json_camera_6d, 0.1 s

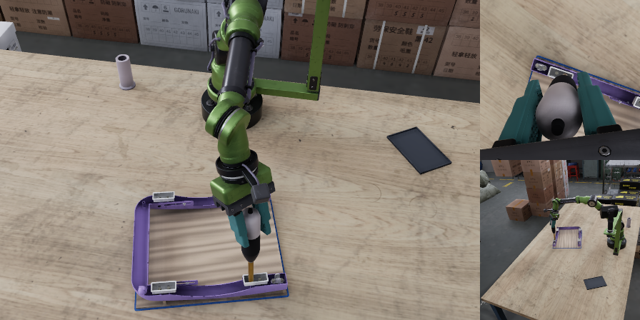R 23 127 928, 19 85 50, -82 42 -40, 37. Camera 961, 0 -70 -71
{"arm": {"position": [0.023, 0.127, 0.928], "rotation": [0.543, 0.330, -0.773, -0.818, 0.416, -0.397], "gripper": 0.037}}

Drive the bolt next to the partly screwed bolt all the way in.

{"arm": {"position": [0.023, 0.130, 0.931], "rotation": [0.543, 0.332, -0.772, -0.818, 0.416, -0.396], "gripper": 0.000}}
